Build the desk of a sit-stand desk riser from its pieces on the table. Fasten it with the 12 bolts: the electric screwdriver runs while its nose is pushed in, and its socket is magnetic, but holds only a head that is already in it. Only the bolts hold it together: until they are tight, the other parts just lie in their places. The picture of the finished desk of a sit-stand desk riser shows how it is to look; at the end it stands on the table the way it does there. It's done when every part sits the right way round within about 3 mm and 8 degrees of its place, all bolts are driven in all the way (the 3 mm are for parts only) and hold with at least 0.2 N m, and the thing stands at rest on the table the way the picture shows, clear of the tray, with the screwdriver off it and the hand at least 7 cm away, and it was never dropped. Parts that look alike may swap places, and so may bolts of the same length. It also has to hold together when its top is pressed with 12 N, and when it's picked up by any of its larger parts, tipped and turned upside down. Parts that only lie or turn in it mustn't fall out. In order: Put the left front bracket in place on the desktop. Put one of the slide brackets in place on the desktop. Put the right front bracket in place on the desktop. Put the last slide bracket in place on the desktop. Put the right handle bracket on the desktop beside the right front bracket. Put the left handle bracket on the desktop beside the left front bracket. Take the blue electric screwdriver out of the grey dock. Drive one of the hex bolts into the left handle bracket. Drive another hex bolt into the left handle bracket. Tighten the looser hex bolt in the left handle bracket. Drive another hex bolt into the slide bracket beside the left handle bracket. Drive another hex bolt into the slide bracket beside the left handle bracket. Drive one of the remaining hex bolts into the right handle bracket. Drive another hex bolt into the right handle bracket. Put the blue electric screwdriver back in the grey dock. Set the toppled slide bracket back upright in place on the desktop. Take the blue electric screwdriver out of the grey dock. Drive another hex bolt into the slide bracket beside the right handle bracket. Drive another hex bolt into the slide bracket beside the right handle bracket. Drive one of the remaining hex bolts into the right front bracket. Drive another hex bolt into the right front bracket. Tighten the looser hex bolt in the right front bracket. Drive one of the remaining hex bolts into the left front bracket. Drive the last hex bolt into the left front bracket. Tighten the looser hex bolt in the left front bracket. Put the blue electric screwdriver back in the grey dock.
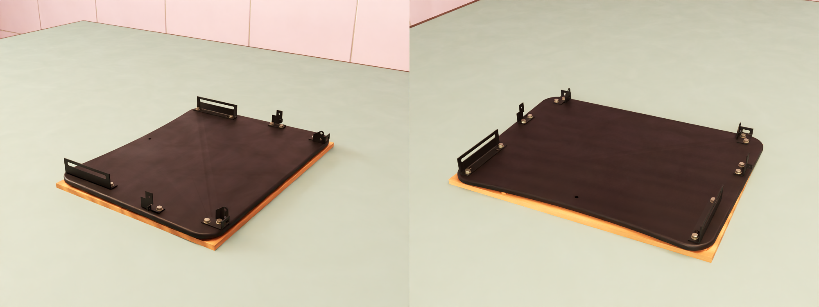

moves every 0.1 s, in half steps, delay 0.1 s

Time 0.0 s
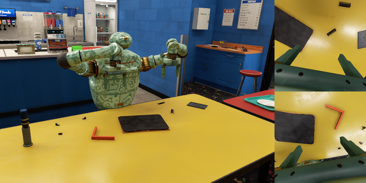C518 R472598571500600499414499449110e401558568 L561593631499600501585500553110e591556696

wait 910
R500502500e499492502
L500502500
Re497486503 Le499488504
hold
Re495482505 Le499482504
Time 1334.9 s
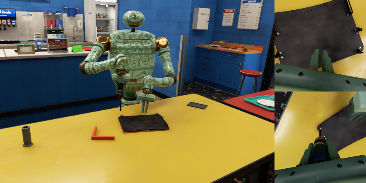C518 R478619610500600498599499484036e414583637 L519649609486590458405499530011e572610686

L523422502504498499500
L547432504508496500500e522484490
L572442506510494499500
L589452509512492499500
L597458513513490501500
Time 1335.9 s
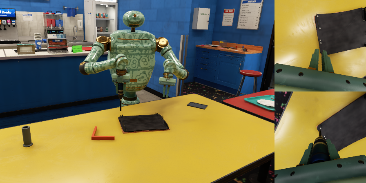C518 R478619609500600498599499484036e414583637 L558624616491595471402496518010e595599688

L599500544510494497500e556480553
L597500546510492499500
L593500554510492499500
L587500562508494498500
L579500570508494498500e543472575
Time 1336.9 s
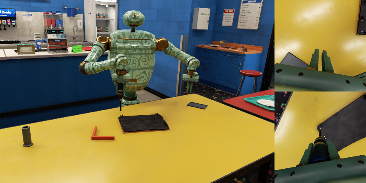C518 R478619610500600498599499484036e414583637 L605624650495599484400496505010e622581726

L565512580508494498500e513448577
L552524577508496498500
L539544576508496498500
L531560579508494498500
L528568580508494498500
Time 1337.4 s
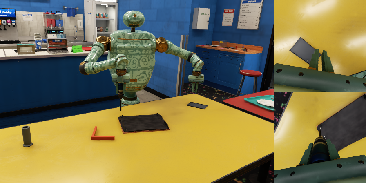C518 R478619609500600498599499484036e414583637 L619632671497599490400497501010e623574747

L526572580507494496500
L523572579507494496500e447548556
L523570577508494498500
L524568574506494498500
L523562568506494498500
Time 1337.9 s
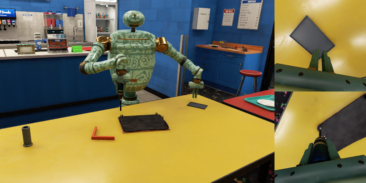C518 R478619610500600498599499484036e414583637 L626650692499600496400499496010e610586763

L516546552505496497500
L509530533503498497500
L504514515
hold
hold
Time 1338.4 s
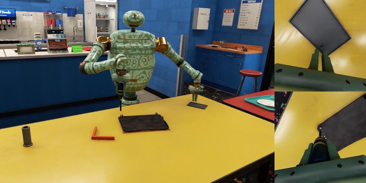C518 R478619610500600498599499484036e414583637 L630660702500600499400500493010e604590769

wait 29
L499500498
L498500494
L499502490500502500500
L498504484500506500500
L497504482500506500500
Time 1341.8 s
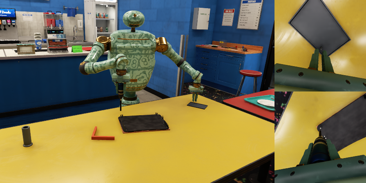C518 R478619610500600498599499484036e414583637 L629660701500600499400500494010e604590768

L498506486500504500500e501510487
L499508490
L499508496
L500508500
L500508500
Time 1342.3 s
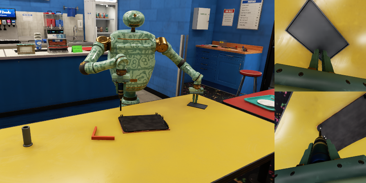C518 R478619610500600498599499484036e414583637 L629662697500600499400500497010e605592764

L500506500
L498504501
L498502501
hold
L501500502500502500497
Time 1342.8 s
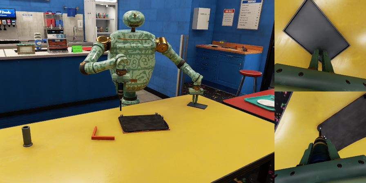C518 R478619610500600498599499484036e414583637 L629664697500600499400500497010e605593764

hold
hold
L500500500500500500497
hold
hold
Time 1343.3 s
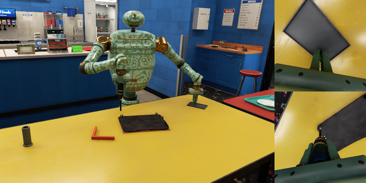C518 R478619610500600498599499484036e414583637 L629664697500600499400500498006e605593764

L500500500500500500507
hold
hold
L498498499
L497498495
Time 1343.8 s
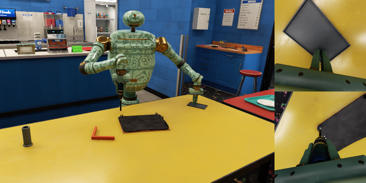C518 R478619610500600498599499484036e414583637 L629664697500600499400500498006e605593764

L495498489
L493498488
L492498486
L493500488
L495500491
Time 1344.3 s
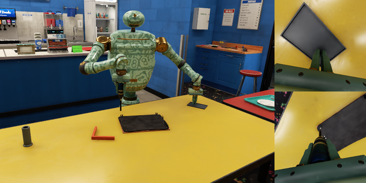C518 R478619610500600498599499484036e414583637 L627664694500600499400500498006e606593762

L497500497
L498500501
L499500502498500501515
L500500500498500501505
hold
